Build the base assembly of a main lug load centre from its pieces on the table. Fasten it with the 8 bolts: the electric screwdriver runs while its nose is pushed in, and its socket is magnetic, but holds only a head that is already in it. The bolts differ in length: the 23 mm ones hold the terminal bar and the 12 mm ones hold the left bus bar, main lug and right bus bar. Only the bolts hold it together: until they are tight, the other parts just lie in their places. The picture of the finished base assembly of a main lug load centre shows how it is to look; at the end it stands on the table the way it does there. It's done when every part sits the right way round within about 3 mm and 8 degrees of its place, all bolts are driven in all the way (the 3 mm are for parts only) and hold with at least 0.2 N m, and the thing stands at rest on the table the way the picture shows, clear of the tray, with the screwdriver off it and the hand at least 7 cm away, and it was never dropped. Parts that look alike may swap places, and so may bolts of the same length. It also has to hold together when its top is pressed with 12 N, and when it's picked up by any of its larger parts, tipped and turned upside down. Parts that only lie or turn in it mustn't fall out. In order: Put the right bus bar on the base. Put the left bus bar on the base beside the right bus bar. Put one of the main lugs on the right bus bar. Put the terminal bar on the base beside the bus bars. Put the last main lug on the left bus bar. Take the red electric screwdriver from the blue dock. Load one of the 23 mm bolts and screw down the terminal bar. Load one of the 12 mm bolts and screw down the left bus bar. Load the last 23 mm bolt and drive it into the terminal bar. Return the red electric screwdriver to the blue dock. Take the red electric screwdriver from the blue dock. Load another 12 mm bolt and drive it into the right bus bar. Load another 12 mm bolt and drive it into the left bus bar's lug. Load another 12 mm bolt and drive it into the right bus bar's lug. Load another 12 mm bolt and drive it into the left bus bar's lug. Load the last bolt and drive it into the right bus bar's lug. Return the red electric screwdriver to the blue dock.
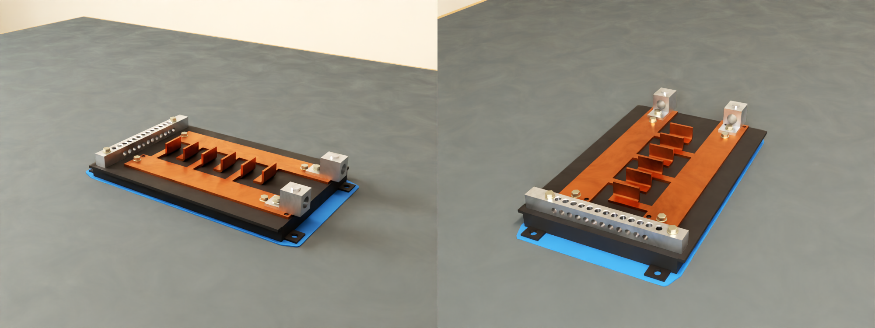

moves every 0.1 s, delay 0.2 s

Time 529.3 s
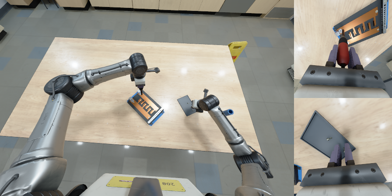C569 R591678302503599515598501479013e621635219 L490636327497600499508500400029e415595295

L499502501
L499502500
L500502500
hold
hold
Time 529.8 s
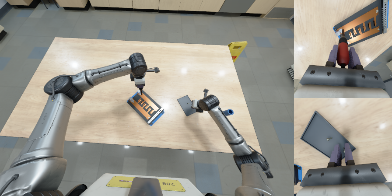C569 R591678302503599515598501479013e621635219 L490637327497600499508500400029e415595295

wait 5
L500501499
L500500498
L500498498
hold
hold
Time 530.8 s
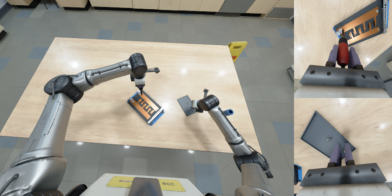C569 R591678302503599515598501479013e621635219 L490637327497600500508500400029e415595295

hold
L500501501
L500502500
L500502500
hold
L500500500
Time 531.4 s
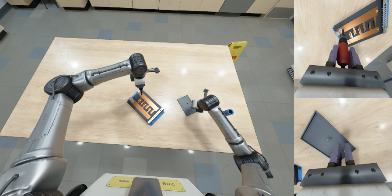C569 R591678302503599515598501479013e621635219 L490637327497600500508500400029e415595295

hold
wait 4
L500502500
L500505500
L500507500
L500507500
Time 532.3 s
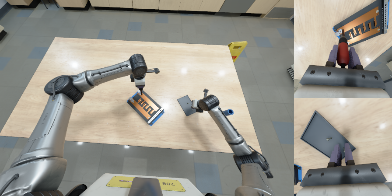C569 R591678302503599515598501479013e621635219 L490638327497600500508500400029e415596295

L500508499
hold
hold
L500506499
L499506498
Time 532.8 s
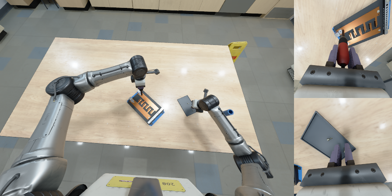C569 R591678302503599515598501479013e621635219 L490639327497600500508500400029e415597295

L499507498
hold
hold
hold
hold
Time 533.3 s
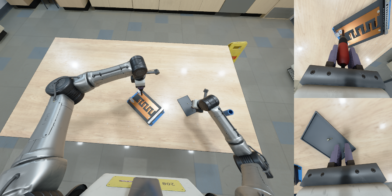C569 R591678302503599515598501479013e621635219 L490640327497600500508500400029e415597295

hold
L499507498
hold
hold
hold
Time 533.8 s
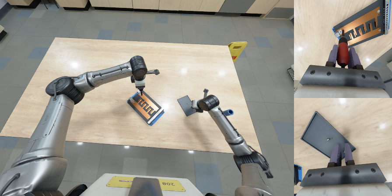C569 R591678302503599515598501479013e621635219 L490640327497600500508500400029e415597295

hold
hold
L500507499
hold
hold
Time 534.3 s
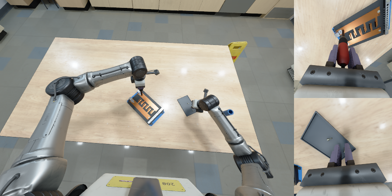C569 R591678302503599515598501479013e621635219 L490640326497600500508500400029e415597294

hold
hold
L499507498
hold
hold
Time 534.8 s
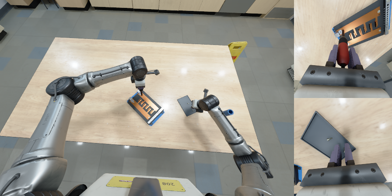C569 R591678302503599515598501479013e621635219 L490640327497600500508500400029e415597295

hold
hold
L499507498
hold
hold
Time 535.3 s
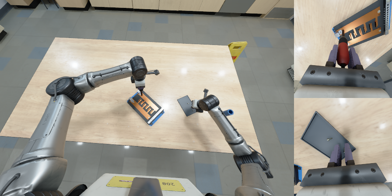C569 R591678302503599515598501479013e621635219 L490641327497600500508500400029e415597294

hold
hold
hold
hold
Le508540486
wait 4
L500507498
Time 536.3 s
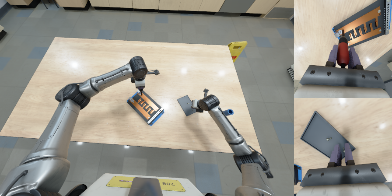C569 R591677302503599515598501479013e621635219 L490640327497600500508500400029e417606292

hold
hold
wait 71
R500502499 L500506498
R500503499 L500504499
R500506499 L500500499
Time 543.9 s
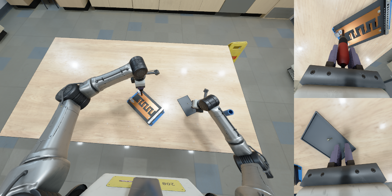C569 R591678302503599515598501479013e621635219 L490640327497600500508500400029e417606291

R500509499 L500495499
R500511499 L501489499e499491504
R500511499 L502482499e498481507
R500509500 L508475502
R500507501501500500487 L516475505e512479511
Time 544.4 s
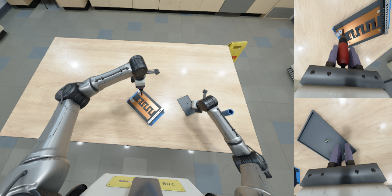C569 R591681302502599514598501479013e621636219 L490638326497600500508501400029e417605292

L527478506
R501502500 L536480508500501500500
L540484509500501499500
L539488509e537487507
L530492507
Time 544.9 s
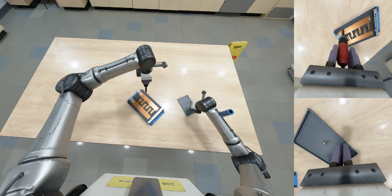C569 R591684302502599515598501479004e620636218 L501626329497600499508499400029e427595298

L519495505
L510498503
hold
hold
hold
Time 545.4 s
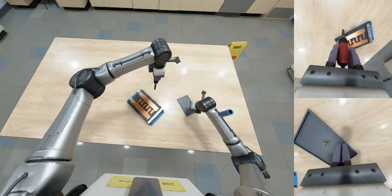C569 R591685302503599515598501479003e620637218 L515623332497600499507499400029e441591300

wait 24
R499500500
R500497500
R499493499500499500500
R496489497501496499500
R490487493502492497500
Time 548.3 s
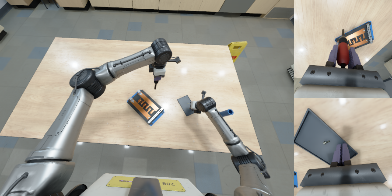C569 R591684302502599515598501479003e620636218 L515623332498600499507500400029e441591300

R481486487503486495500 L500499500
R474485481505480493500
R468487476506475490500
R464488474506472488500
R462488476506471486500
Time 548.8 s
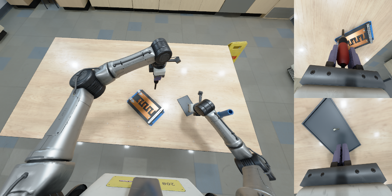C569 R583677297506598521600494499003e623634216 L515623332498600499507500400029e441591300

R462489480506471485500
R462491488505470484500
R464494496504470482500
R466495504504470480500
R467496509504470479500
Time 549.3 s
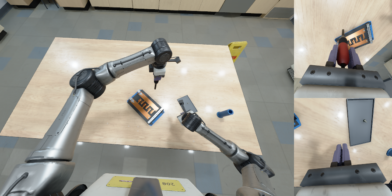C569 R563670286515591537581467548003e621636218 L515623332498600499507500400029e441591300

R468496512504470477500
R469496513503471476500
R469496513502472475500
R469497513502474474500
R468498513502475472500
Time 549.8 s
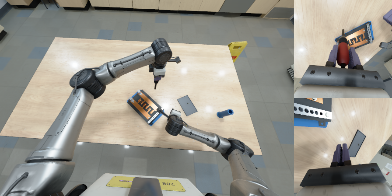C569 R546668290524581553532441574003e610639234 L515623332497600499507500400029e441591300

R469498515501476472500
R472498520500477471500e472490540
R476500526499479471500
R479502534499481471500
R480505540499482472500
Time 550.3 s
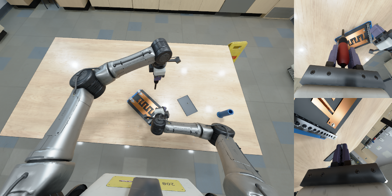C569 R527667299533563570459443571003e595637254 L515623332497600499507500400029e441591300

R482507545498483472500
R484507545498485473500
R487507540498488476500
R490506531498491480500
R493505522499493486500
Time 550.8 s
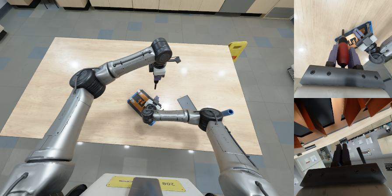C569 R517670320538545581417479551003e580628271 L515623332497600499507500400029e441591300

R495503514499496491500
R498501506
R500500502500499499500
hold
hold
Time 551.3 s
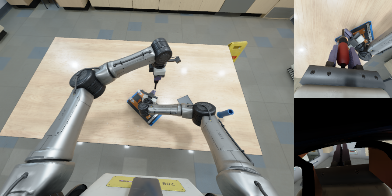C569 R513672331539537584409501542003e572625276 L515623332498600499507500400029e441591300

hold
hold
hold
R500500500
hold
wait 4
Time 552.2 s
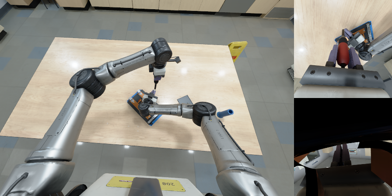C569 R513672331539537584409500541003e573625276 L515623332498600499507500400029e441591300

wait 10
R501499502499500500500
R502498503
R502497503499500501500
R502496502499500501500
R502496502
R502497502
R500498501
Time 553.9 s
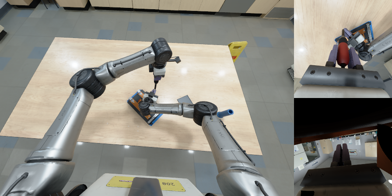C569 R514671332538539584409500541003e574624277 L515623332498600499507500400029e441591300

hold
R499499501
R500499501500500500500
R500499501 L500500500499497500500
R499499500 L500500500499493500500
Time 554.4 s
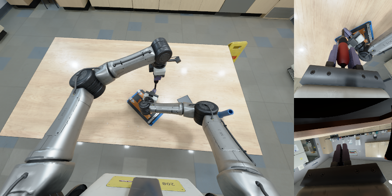C569 R514670332538539584409500541003e574623277 L515623332497600499507500400029e441591300

R499499499 L500501500500489500500
R500499498 L500501500500486500500
R501499499 L501501500500484499500e499498500
R502498500 L501501500500484500500e497492502
R501498501 L500500500500484500500
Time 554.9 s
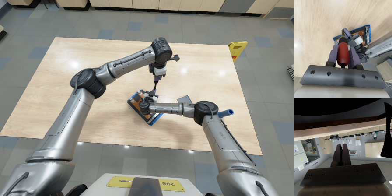C569 R514670332538540584409500541003e574623277 L515623332497600498522499402029e441592300

L499501500500483500500
R499498501 L500500500500483500500
Re498496502 L500501500500484500500
L500501500499484500500
R500499500 L500501500499484500500
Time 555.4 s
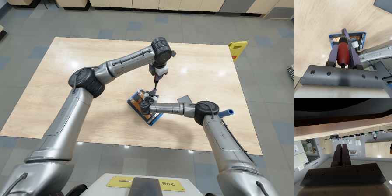C569 R514669332538539584409500541002e575623277 L515622332499600498551499414029e441590301

L500501499499484500500
L500501499499484500500
L500500500499484500500e500500500
L500500500499483500500
L500500500500483500500
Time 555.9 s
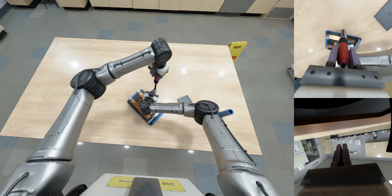C569 R514670332538539584409500542003e574622278 L514623331499600498572499430029e441592300

L500500500500484500500e500498500
L500500500500484500500e498492502
L500500500499484500500
L500500500500489500500
R500499500 L500499500500495500500
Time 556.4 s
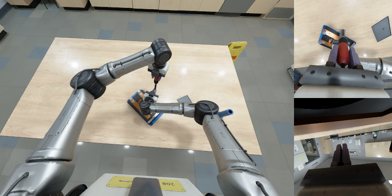C569 R514667330538539584409500542003e574620276 L514621330500600497589499455029e440589299

R500499500 L500500500
hold
hold
hold
hold
hold
